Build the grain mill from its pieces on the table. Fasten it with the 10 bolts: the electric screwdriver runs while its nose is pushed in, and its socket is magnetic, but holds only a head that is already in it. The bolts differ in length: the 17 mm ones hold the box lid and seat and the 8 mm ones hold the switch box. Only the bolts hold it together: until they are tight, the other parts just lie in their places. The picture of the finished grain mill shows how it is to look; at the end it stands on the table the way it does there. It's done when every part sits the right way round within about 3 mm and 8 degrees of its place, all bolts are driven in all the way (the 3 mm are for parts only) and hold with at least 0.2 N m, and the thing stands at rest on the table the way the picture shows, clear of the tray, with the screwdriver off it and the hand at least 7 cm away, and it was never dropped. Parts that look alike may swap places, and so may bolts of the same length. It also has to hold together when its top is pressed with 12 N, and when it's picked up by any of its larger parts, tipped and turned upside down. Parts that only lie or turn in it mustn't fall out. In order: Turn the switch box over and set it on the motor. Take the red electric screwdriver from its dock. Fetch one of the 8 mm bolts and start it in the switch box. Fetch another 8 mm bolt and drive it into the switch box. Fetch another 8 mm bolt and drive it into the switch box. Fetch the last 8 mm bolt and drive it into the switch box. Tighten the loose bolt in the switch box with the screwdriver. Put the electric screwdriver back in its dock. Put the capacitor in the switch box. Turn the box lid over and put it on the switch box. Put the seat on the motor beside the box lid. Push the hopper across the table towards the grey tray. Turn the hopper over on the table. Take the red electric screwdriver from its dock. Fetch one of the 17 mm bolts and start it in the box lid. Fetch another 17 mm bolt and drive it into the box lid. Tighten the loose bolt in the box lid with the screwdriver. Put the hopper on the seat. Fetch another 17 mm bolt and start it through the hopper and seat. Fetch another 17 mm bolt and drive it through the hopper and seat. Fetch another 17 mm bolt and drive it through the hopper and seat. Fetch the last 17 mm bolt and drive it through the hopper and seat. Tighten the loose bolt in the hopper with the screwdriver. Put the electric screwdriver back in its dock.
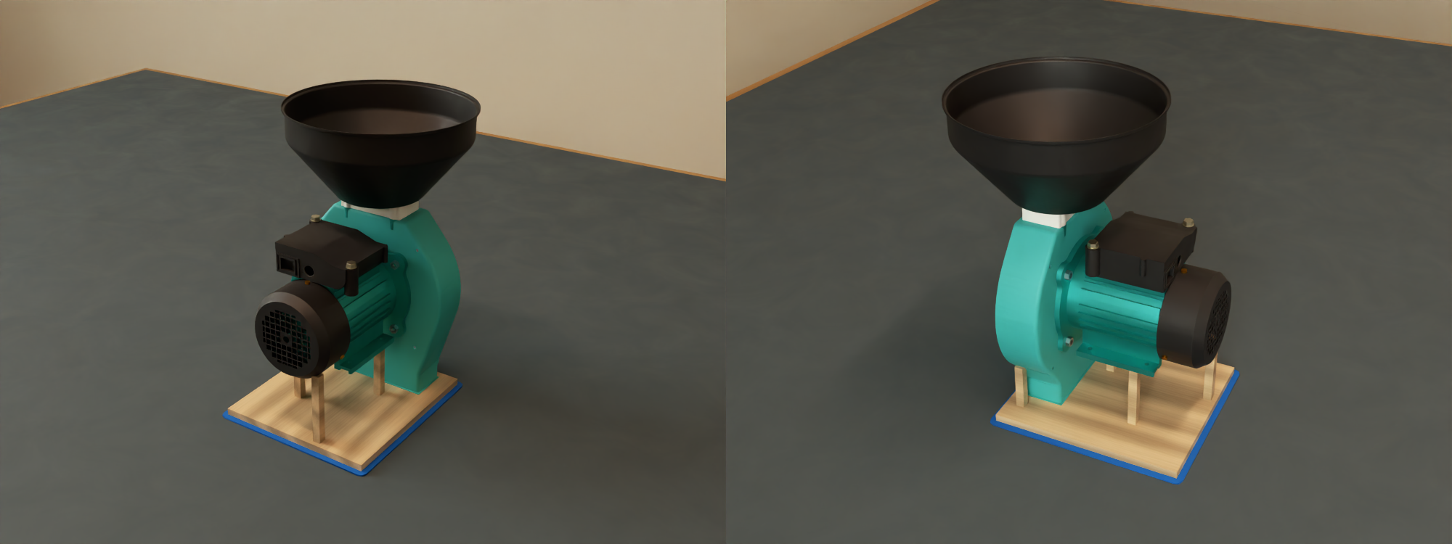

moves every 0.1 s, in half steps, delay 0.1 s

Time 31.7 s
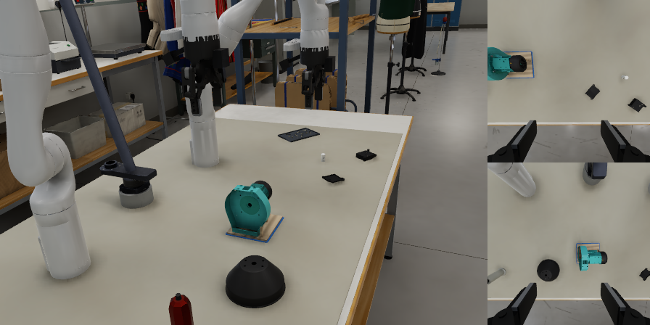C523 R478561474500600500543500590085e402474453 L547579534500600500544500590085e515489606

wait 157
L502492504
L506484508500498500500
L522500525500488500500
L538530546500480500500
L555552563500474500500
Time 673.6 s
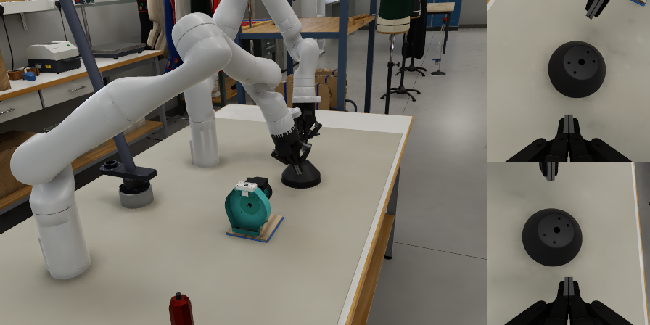C523 R535630539533593519590476463000e479525458 L545630585495597476400495499000e508485602

hold
hold
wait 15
R500502500 L500504500
R499518498 L498518496
R498536496 L497536493
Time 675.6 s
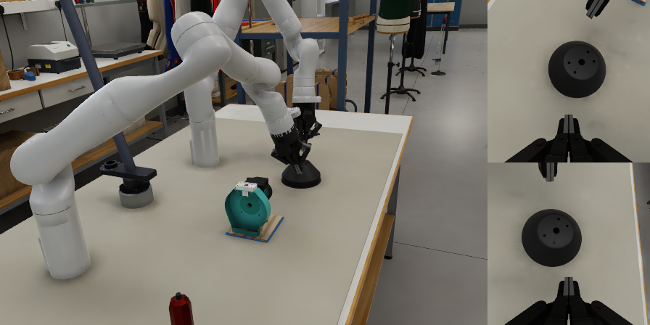C523 R535630539533592519589475463000e479525459 L545631585496597476400495499000e509486602

R498554496 L497550493
R501554502 L499554494
R500548504 L496548491
R500534509 L498534490
R503516512 L499518487
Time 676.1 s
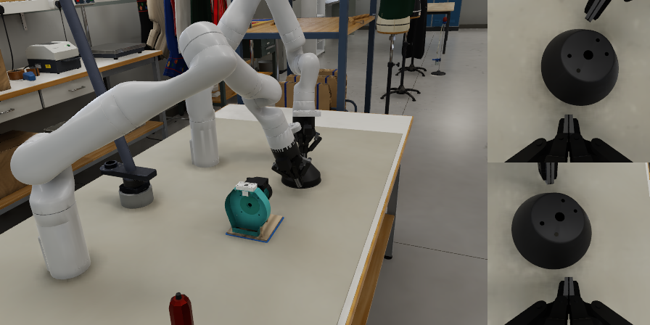C523 R535642539533593518589476463000e482531461 L544642583495597476400495499000e519492603

R503508512 L499508487
R503502512 L498502486
R501500513 L497500488
R500502509 L498498490
R500500509
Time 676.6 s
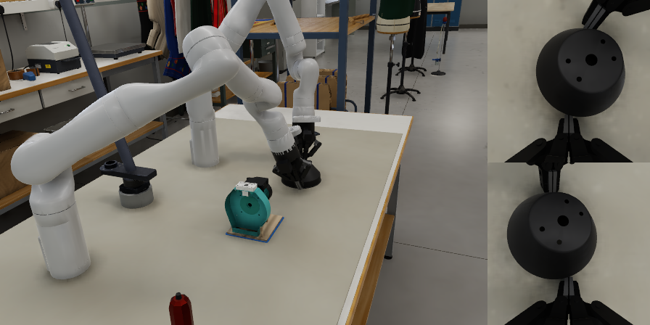C523 R536644541533593518589475462000e483532464 L544645581496597476400495499000e521494602

hold
hold
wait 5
L497498493499500503500
R497496508503498503500 L494494492500500504500
R497490508503498507500 L494490492500502509500
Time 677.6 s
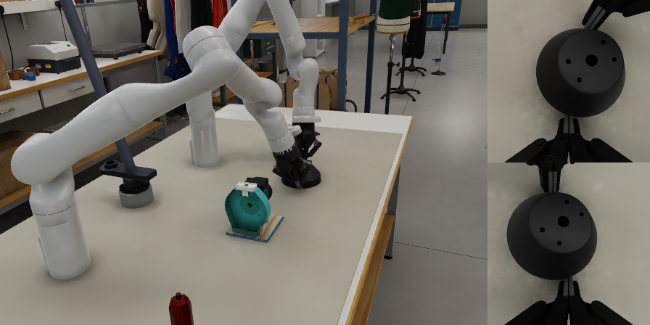C523 R536644541533593518589475462000e483532464 L544645580495597477400495499000e521494601

R496482511507498510500 L496484491497502512500
R493478514514500516500 L494484496495496518500
R492480510520504520500e515534450 L489486494492492526500
R490484511525508522500 L487488495489488529500
R490486511528512523500 L488488497485482531500
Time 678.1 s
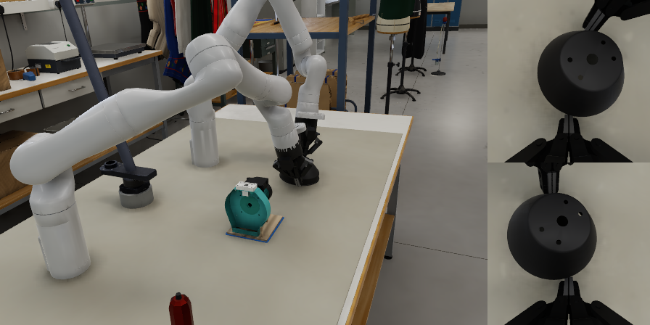C523 R535641541523594524591488460000e485536456 L542642581483595474402482496000e522495599

R488486512530514522500 L486488498485478529500
R488484512531516521500 L486490498485476529500
R489486509531518521500 L485490496486476528500e535530524
R489488509530518522500 L483492497487476530500
R487488510528518523500 L485490496489476529500
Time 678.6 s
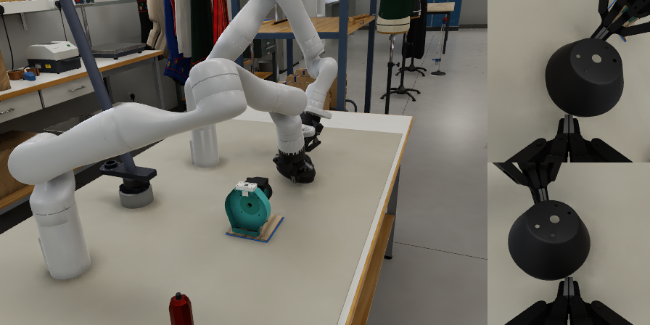C523 R532638541510589545584516449000e486545440 L539639582467585459412457482000e530501606

R485486511526518523500 L485490496490476531500
R483484512522518525500 L483488497494478531500
R483484512519520527500 L481488497501478530500
R485484511513520529500 L480486496507478530500
R485484511508520532500 L480486496510480533500
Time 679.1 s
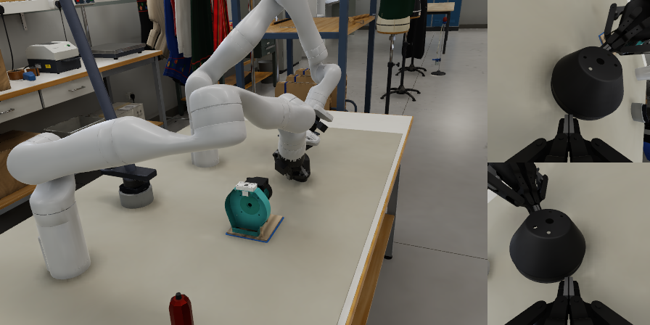C523 R529636541502579561568544441000e486553429 L536636583457573447432435467000e537508611

R483482512504520533500 L483486497512482532500
R482484513502520534500e504510509 L483486497514482531500
R483486510502520534500 L483486497516484530500
R484488509501520532500 L482486495517484532500
R483488512501518532500 L483488497517484532500
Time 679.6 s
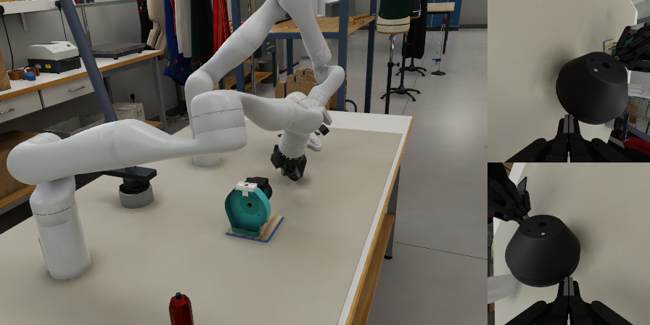C523 R525632542491576564540562432000e487555429 L532632583447566447458425448000e540511607

R483490512501518532500 L483490497516484530500
R485492511501518532500 L483492497516484530500e517522475
R485496511500518533500 L483496497516486530500
R485496511500514529500 L487498495514488527500
R490496511499512522500 L489498494512490521500
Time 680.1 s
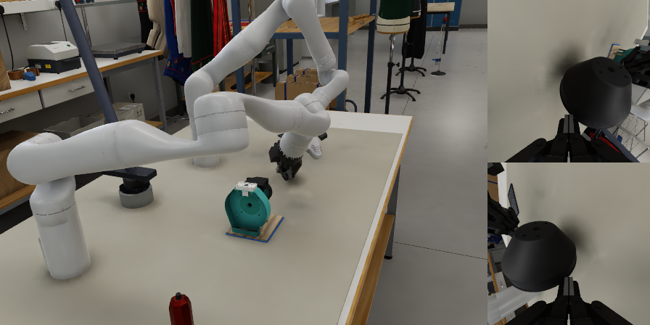C523 R521631543480572566508568428000e488557431 L528630584438559449487428432000e544516602

R493496510500508515500 L490496493509492516500
R494496511500506511500 L495498494507496510500
L497500493502498505500
R498502510 L499504492
R506506508 L505506491
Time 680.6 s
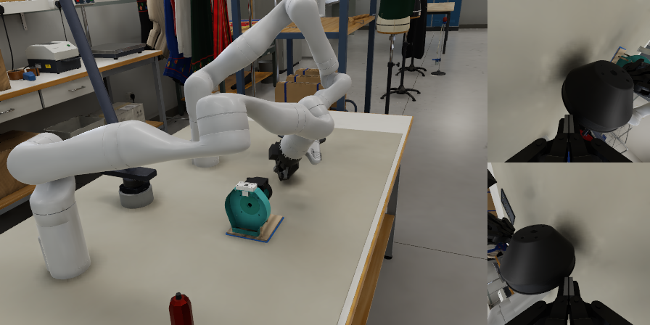C523 R520631543476570567493568427000e488558433 L526630584434556450500433426000e545519599

R515508504 L515508489
R521512502503496497500 L520510486494504496500
R521512504503490488500 L523512487489508490500
R520512504504484479500 L519512489484512483500
R516508506505478472500 L517512490481516478500
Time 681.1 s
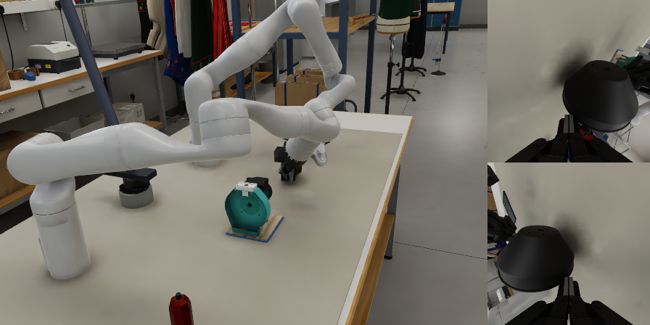C523 R524632542477570567498569428000e489560434 L531631583434556450496430428000e547521600

R518510505504478470500 L517510488478518475500
R518508505504478470500 L517508488477518473500
R518506505506476469500 L517508488479518472500
R516506506506476469500e502516499 L517508488479518472500
R518506505504476470500 L517506488480520474500
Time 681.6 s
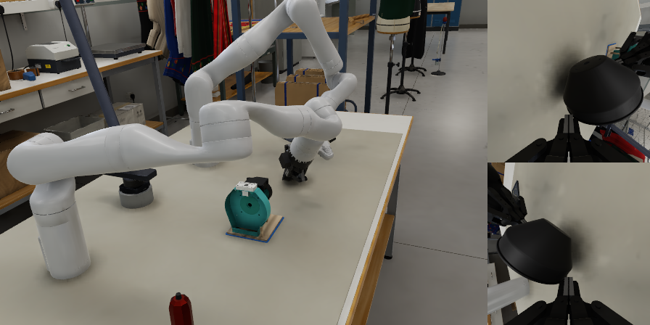C523 R529634541482573566530568433000e489561433 L536634582439561449469423445000e546520605

R517506508504476470500 L517506488480520474500
R519506507503476468500 L518504487479520472500e495492509
R518502510503476468500 L517504488479520472500
R519500509501476469500 L517502488480520474500
R519500509502476471500 L518502485480520474500
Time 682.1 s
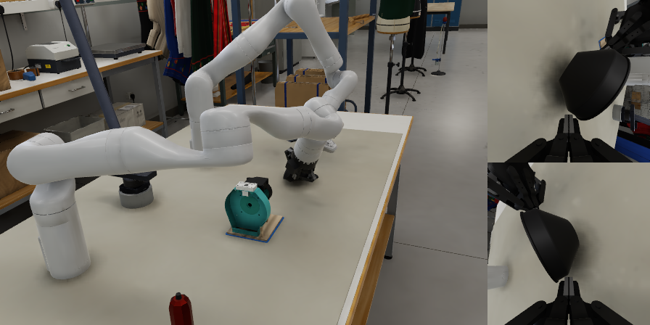C523 R534635540489576564561556444000e489564433 L541636582445565448443425466000e545518609

R519500509502476471500 L518502485481522473500
R519502509501476469500 L518502485481522473500
R518500510502476471500 L518502485482520475500
R516502510502480475500 L518502485483516477500
R511504510501486482500 L512502488487512482500
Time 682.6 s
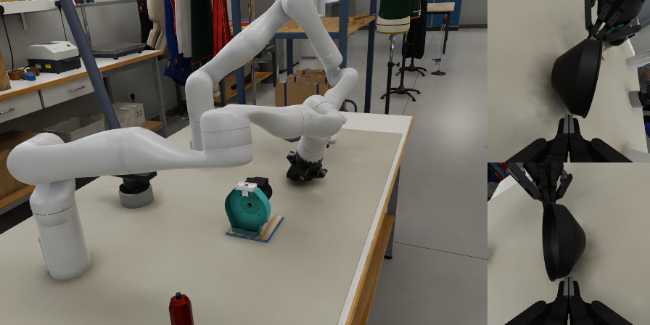C523 R539635540495578563584537460000e489564433 L546637581450569447423437490000e543516613

R505504511501490487500 L506504489492508488500
L502502490
R496502511501502502500 L498500490501498502500
R494500511500508511500 L494496492504492509500
R492496510501514517500e504506509 L492492493507488516500
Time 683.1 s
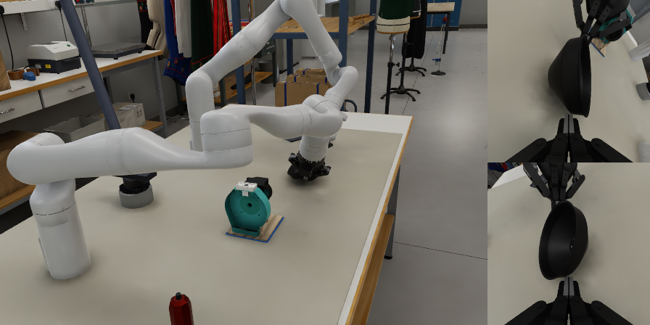C523 R541635539498578563589530466000e489564433 L548637580453570446417444498000e543516615

R491492513503518521500 L491490495512484521500
R492490510503520525500 L491490495515482524500
R489492509502522528500 L489492494515480524500
R490492511500522529500 L489494494516480526500
R492494510500522529500 L489494494516480526500
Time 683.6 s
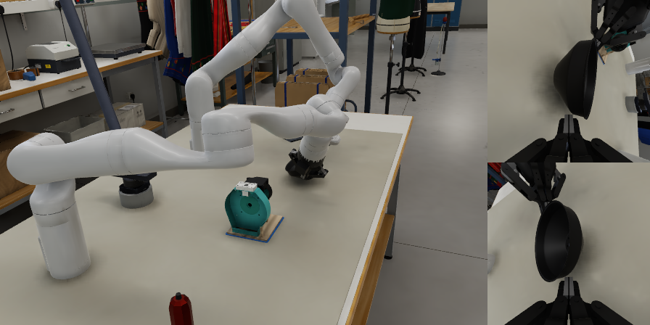C523 R539634540492577564572548451000e490565434 L546635581449568447432430477000e544517611

R491492509500522529500 L489492494516482526500
R489494509500522529500 L489494494516482526500e510514474
R490496511500522529500 L489498494517482528500
R492498510500522529500 L488498492517482528500
R490496511498522529500 L490496493518482525500
